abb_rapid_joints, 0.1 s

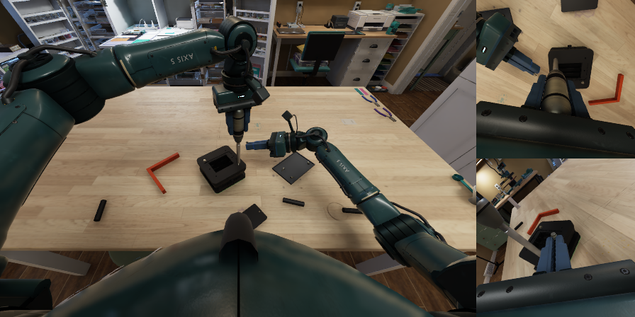R joints 33 26 -32 83 -79 60 -46, 530 -40 875, 17 94 -29, 90 -27 -35, 3. L joints 95 12 -85 79 -86 97 -92, 486 1 986, 0 -1 -100, -34 94 -1, 33. Torso joints 353. Base. Head 0 48. Camera 108 0 1280, 67 0 -74, 0 -100 0
T_ROB_R: MoveAbsJ [33.1,25.6,-32.3,83.0,-79.2,60.0,-45.7], vmax, fine, tool0;
T_ROB_R: g_MoveTo 3.4;
T_ROB_L: MoveAbsJ [95.0,11.6,-84.9,79.2,-86.2,96.7,-92.0], vmax, fine, tool0;
T_ROB_L: g_MoveTo 32.7;
Set_torso [353.4];
Set_base [0.0,0.0,0.0];
Set_head [0.1,48.1];

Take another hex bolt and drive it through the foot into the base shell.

T_ROB_R: MoveAbsJ [30.7,20.7,-28.8,79.4,-75.3,59.7,-68.2], vmax, fine, tool0;
T_ROB_R: g_MoveTo 5.8;
T_ROB_L: MoveAbsJ [94.8,11.5,-85.0,79.2,-86.2,96.6,-92.1], vmax, fine, tool0;
T_ROB_L: g_MoveTo 0.0;
Set_head [0.2,48.1];
